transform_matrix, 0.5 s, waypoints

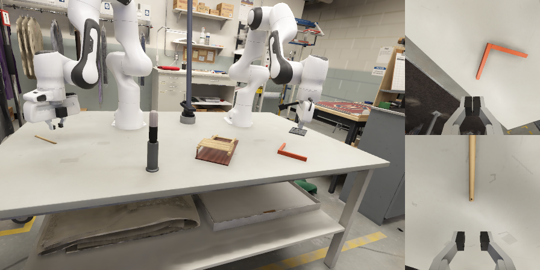R 298 -653 85, 0 1 -100, -70 71 1, 22. L 598 319 170, 0 -1 -100, -79 61 0, 1. Camera 1292 -425 406, -87 36 -33, 35 93 10
right matrix: -0.712 -0.702 0.001 0.298 -0.702 0.712 0.012 -0.653 -0.009 0.008 -1.000 0.085; gripper: 0.022
left matrix: -0.607 -0.795 -0.004 0.598 -0.795 0.607 -0.006 0.319 0.008 0.000 -1.000 0.170; gripper: 0.001

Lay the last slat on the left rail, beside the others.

right matrix: -0.716 -0.698 -0.001 0.288 -0.698 0.716 0.004 -0.663 -0.002 0.003 -1.000 0.061
left matrix: -0.606 -0.796 -0.004 0.598 -0.796 0.606 -0.001 0.321 0.003 0.002 -1.000 0.171; gripper: 0.006
